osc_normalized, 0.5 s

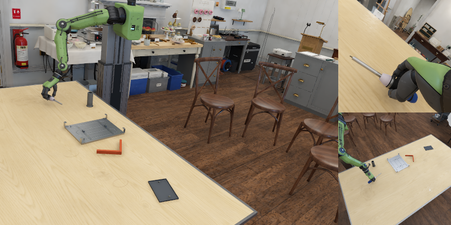R 144 -636 818, 2 -4 -100, 25 -97 5, 26, tips 15 28 124, 23 69 125, 6 69 125, -10 43 56. Base. Camera 2032 -1304 1657, -67 63 -40, 63 76 15

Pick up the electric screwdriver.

[0.209, -0.010, 0.123, -0.023, 0.119, 0.350, 0.77, 0.000, 0.000, 0.000, 0.000, 0.000, 0.000, 0.000, 0.000, 0.000, 0.000, 0.000, 0.000, 0.000, 0.000, 0.000]
